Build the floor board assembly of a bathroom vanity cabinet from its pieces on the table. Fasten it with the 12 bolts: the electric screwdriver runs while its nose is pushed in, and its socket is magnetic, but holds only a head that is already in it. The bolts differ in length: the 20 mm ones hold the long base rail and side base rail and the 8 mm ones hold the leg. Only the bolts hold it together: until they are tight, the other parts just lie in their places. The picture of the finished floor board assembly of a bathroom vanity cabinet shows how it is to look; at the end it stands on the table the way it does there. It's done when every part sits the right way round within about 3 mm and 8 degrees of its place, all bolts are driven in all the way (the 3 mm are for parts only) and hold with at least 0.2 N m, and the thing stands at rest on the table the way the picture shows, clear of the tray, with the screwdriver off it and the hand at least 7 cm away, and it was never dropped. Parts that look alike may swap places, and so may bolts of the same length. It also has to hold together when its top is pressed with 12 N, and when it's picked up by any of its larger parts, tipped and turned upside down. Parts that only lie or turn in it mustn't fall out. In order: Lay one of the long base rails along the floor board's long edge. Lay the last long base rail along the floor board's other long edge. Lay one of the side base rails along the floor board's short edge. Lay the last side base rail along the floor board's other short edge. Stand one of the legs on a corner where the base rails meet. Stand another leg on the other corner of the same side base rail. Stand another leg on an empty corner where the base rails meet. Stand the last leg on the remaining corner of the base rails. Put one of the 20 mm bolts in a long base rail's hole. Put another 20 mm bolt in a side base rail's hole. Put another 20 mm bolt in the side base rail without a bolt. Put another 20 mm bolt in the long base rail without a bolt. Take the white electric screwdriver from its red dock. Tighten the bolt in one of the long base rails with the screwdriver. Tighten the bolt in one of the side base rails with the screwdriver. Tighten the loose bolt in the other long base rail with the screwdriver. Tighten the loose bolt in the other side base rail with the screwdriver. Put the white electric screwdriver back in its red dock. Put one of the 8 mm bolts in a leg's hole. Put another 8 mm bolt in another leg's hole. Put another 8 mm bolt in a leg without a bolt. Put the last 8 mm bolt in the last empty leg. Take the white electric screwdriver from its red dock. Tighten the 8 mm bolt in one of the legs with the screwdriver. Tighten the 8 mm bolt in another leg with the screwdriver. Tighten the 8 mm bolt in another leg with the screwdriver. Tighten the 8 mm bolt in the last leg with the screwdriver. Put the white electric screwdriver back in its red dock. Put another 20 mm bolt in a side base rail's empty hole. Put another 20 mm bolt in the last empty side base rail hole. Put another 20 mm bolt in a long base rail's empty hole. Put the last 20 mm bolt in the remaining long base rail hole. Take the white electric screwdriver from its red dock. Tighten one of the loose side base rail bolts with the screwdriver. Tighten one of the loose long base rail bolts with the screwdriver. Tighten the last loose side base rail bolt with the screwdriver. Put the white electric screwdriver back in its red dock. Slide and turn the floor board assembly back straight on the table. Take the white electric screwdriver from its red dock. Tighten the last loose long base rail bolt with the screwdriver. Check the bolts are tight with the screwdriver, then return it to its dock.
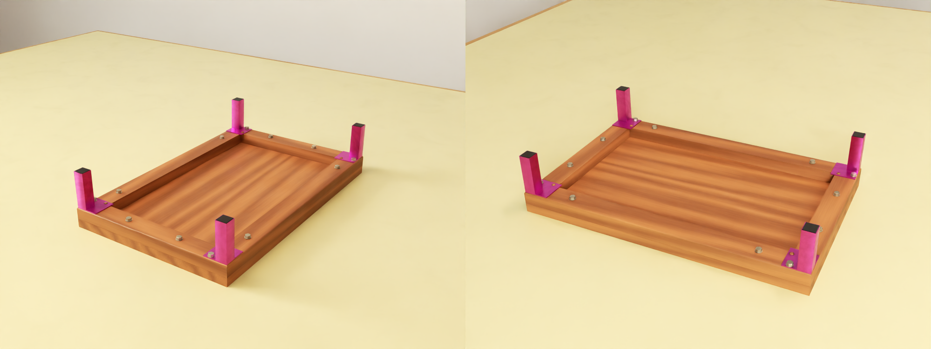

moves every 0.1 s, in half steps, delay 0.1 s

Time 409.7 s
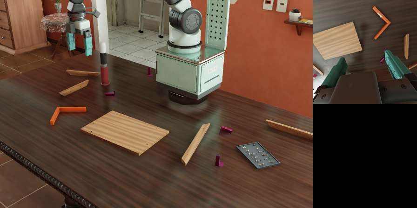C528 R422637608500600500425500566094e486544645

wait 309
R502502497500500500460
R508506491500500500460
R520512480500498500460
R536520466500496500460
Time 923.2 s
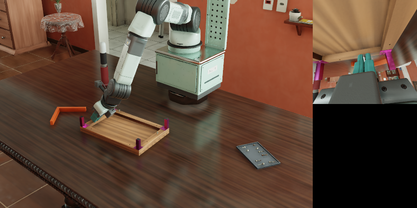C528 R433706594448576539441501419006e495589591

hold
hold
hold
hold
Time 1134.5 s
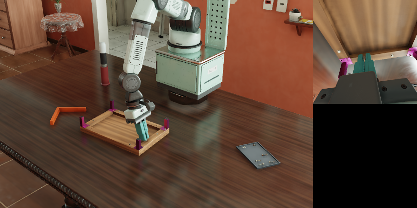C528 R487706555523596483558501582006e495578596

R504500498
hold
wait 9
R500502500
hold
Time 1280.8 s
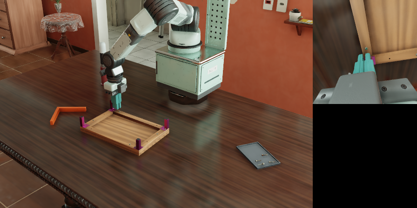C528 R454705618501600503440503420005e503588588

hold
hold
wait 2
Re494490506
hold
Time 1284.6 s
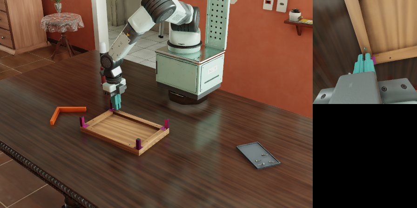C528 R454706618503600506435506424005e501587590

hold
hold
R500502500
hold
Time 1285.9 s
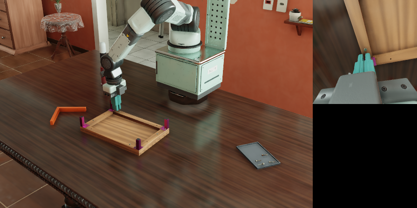C528 R454707618503600506435506424005e500587590

R500502500
R500504500
hold
R500500500
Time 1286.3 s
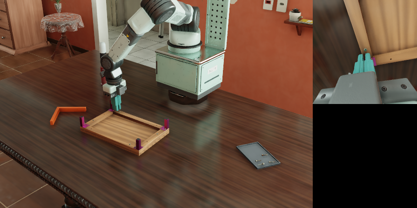C528 R454707618503600506435506424005e500588590

hold
hold
hold
hold
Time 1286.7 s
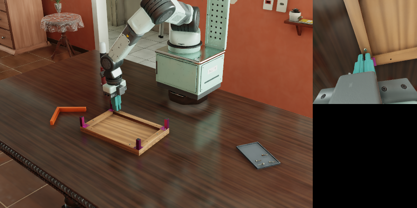C528 R454707618503600506435506424005e500588590

hold
hold
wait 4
R500500500500500500514
R500500500500500500506
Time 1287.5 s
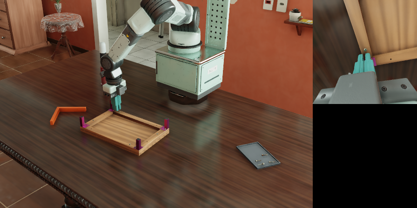C528 R454707618503600506435506424005e500588590

hold
hold
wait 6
R500498500
R500492500
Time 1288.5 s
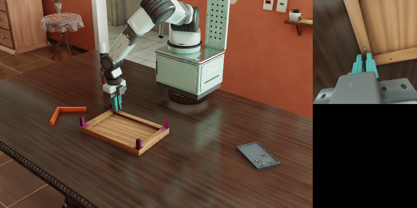C528 R454707618503600506435506424011e500588590

R506488502
R518490509
R528490516
R531490518
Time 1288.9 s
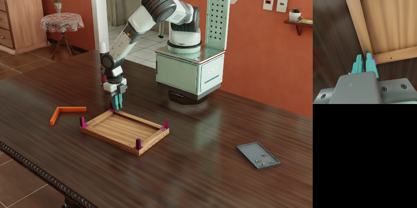C528 R455705619503600506435506424011e501586590

R526490515
hold
hold
hold
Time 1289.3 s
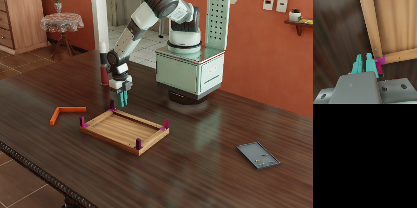C528 R460704622503600506435506424011e503582591

hold
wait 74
R500494500
R500486500
R499470502
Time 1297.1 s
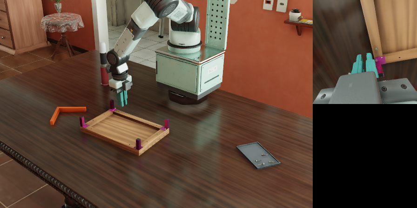C528 R460703622503600506435506424011e503582591

R496456502500502500539
R496436507500504500500e525456516
R494422513500506500500
R491412521500510500500
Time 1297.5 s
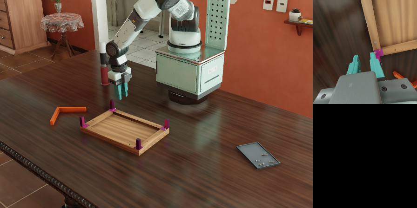C528 R460692623503600506434506425034e506575594

R490408527500512500500
R489404531500514500500
R491406532500514500500e530452531
R490404534500514500500
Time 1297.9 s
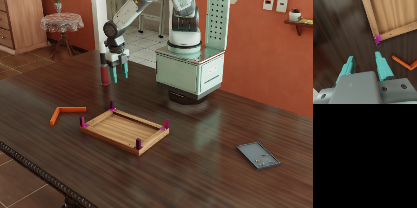C528 R458673629503600505427505432050e512563601

R490406534500514500500
R488406533500514500500
R488406533500514500500
R486408536500516500500
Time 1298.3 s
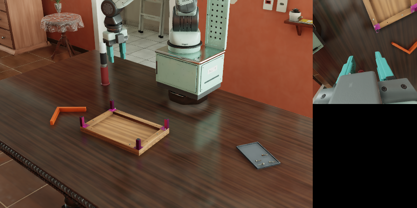C528 R456653636503600504421505439050e519553608

R483414541500516500500
R480430549500520500500
R476450556500526500500
R471470570500532500500
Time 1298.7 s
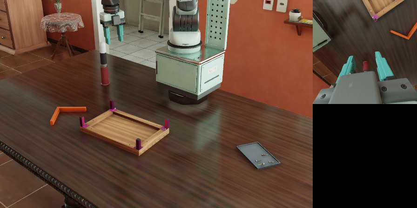C528 R452636645503600504413504451050e521548614

R470488578499534502500
R469498587499536502500
R469502587499538502500
R469502585501538503500
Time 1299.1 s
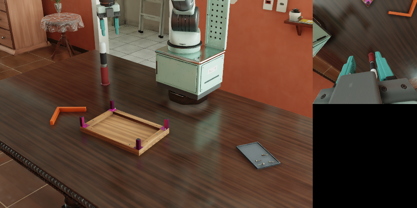C528 R446634662503600502404503474050e510548617

R467502584501538503500
R466506585501538503500
R465512590501538503500
R468522586501536503500
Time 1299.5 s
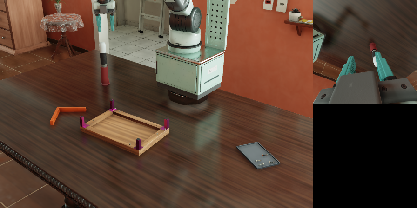C528 R440635679502600501400502501050e495550623

R469532585499538502500
R471540577499534502500
R473546571502530501500
R479546553502522501500
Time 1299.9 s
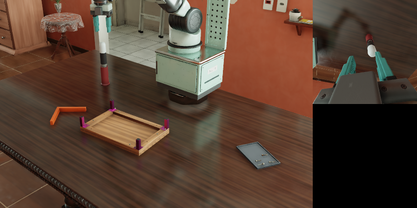C528 R433642696501600500403501526050e478556631

R487544535501516503500
R492534516501508503500
R496526507
R499512502
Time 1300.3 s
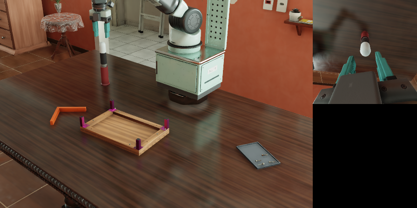C528 R431650703500600500407500536050e469562636

R502504501
R500500500
hold
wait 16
R500506500
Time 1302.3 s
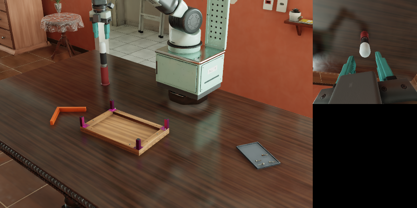C528 R431651703500600501406500535050e468562636

R500514500
R500528500
R500538500
R503550499
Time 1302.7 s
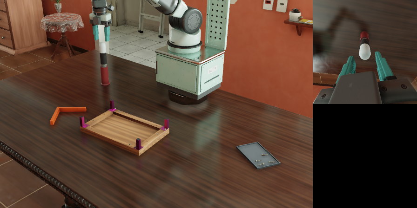C528 R431655703500600501407500535050e467564637

R502556501
R500552500
R500544500
R500534500
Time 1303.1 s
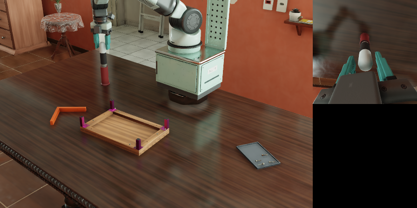C528 R431666703500600501406500535050e462568638

R499526502
R500518500
R500510500
R500504500
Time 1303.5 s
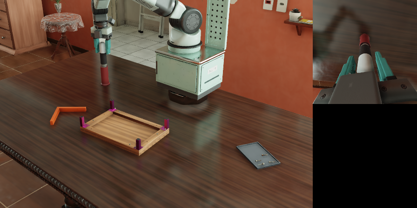C528 R431671703500600501406500535050e460571639

hold
hold
R500500500500500500460
R500500500500500500460
R500500500500500500460
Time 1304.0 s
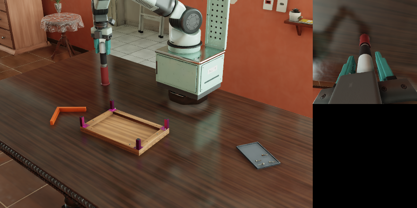C528 R431671703500600501406500535043e460571639

R500500500500500500464
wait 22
R500498500
R500494500
R500486500e503500495
R501472503
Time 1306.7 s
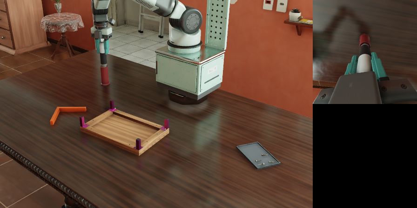C528 R431671703500600501406500535032e460571639

R501456503
R500438500
R500424500
R500412500
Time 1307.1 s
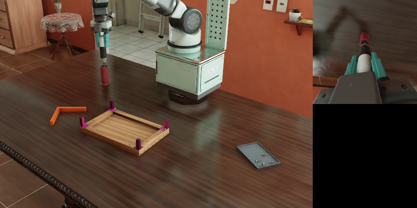C528 R431661703500600501406500535032e463568637

R498412496
R498414489
R496430473
R493450452
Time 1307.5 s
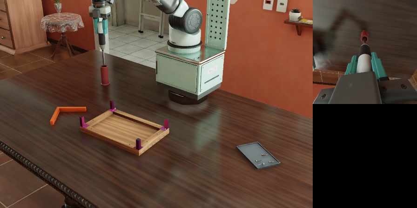C528 R431643702500600501407500536032e470560636

R492474432
R492496414
R496510397
R500512395
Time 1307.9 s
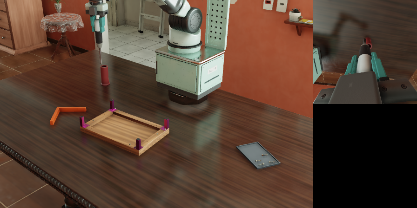C528 R429639686500600501407500535032e478558627

R505510393
R511506392
R518508395e557514442
R522508397
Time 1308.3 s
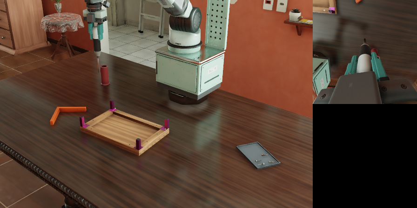C528 R431642664500600501407499536032e489560615

R525510397
R533510395
R541512398
R547512402
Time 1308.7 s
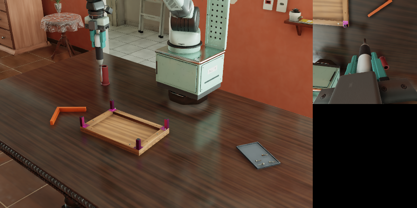C528 R436644643500600501407499536032e502563604

R551512407
R552514417
R548520426
R539524447
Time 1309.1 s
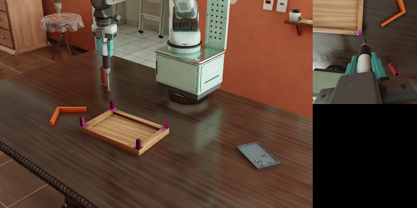C528 R447647624499600501407499536032e518566597

R525522466
R512518486
R505514496
hold
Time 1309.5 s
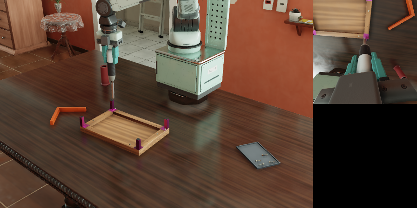C528 R451652618500600501407500536032e525568594

R500500500
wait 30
R500500500
R500504500e499508494
R500512500
